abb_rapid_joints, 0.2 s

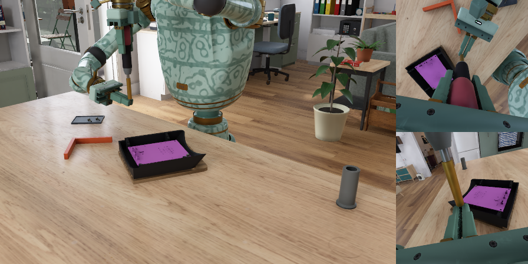R joints 52 29 -63 89 -72 59 -95, 447 36 901, -17 96 -23, 98 17 -1, 4. L joints 109 20 -82 99 -122 124 -32, 447 44 1074, 0 0 -100, -94 -35 0, 34. Torso joints 292. Base. Camera 1223 1035 1284, -69 -62 -37, -66 75 0
T_ROB_R: MoveAbsJ [52.4,29.1,-63.1,89.3,-72.0,58.8,-95.4], vmax, fine, tool0;
T_ROB_R: g_MoveTo 3.6;
T_ROB_L: MoveAbsJ [109.3,19.6,-81.8,99.0,-121.6,124.0,-31.9], vmax, fine, tool0;
T_ROB_L: g_MoveTo 34.0;
Set_torso [291.7];
Set_base [0.0,0.0,0.0];

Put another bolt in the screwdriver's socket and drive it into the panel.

T_ROB_R: MoveAbsJ [52.5,29.3,-63.3,89.7,-72.4,58.4,-95.0], vmax, fine, tool0;
T_ROB_R: g_MoveTo 18.6;
T_ROB_L: MoveAbsJ [109.5,19.6,-81.7,99.3,-121.9,124.0,-31.7], vmax, fine, tool0;
T_ROB_L: g_MoveTo 24.0;
